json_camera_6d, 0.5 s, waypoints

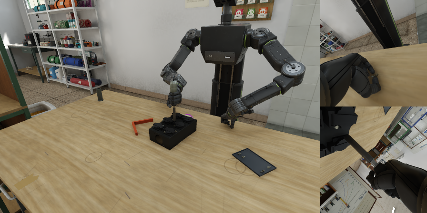R 28 -15 888, -77 38 -52, 64 44 -63, 0, tips 30 53 86, 16 30 59, 4 26 63, -7 23 60, -18 23 58. L 397 117 1083, 12 89 44, 16 42 -89, 4, tips 15 -27 90, 15 -52 92, 5 -37 62, -9 -34 56, -18 -33 50. Base. Camera 577, -5 -91 -42
{"right": {"position": [0.028, -0.015, 0.888], "rotation": [0.018, 0.814, 0.581, 0.642, 0.436, -0.631], "gripper": 0.000, "thumb": [0.030, 0.053, 0.086], "index": [0.016, 0.030, 0.059], "middle": [0.004, 0.026, 0.063], "ring": [-0.007, 0.023, 0.060], "little": [-0.018, 0.023, 0.058]}, "left": {"position": [0.397, 0.117, 1.083], "rotation": [0.980, -0.174, 0.093, 0.159, 0.418, -0.895], "gripper": 0.004, "thumb": [0.015, -0.027, 0.090], "index": [0.015, -0.052, 0.092], "middle": [0.005, -0.037, 0.062], "ring": [-0.009, -0.034, 0.056], "little": [-0.018, -0.033, 0.050]}, "base": [0.000, 0.000, 0.000]}

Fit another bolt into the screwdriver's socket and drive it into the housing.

{"right": {"position": [0.028, -0.016, 0.888], "rotation": [0.017, 0.815, 0.579, 0.641, 0.436, -0.632], "gripper": 0.000, "thumb": [0.029, 0.055, 0.086], "index": [0.016, 0.037, 0.047], "middle": [0.005, 0.038, 0.046], "ring": [-0.009, 0.037, 0.044], "little": [-0.018, 0.035, 0.036]}, "left": {"position": [0.397, 0.118, 1.084], "rotation": [0.981, -0.173, 0.092, 0.158, 0.417, -0.895], "gripper": 0.004, "thumb": [0.015, -0.027, 0.090], "index": [0.015, -0.051, 0.092], "middle": [0.005, -0.037, 0.062], "ring": [-0.009, -0.034, 0.055], "little": [-0.018, -0.033, 0.049]}, "base": [0.000, 0.000, 0.000]}
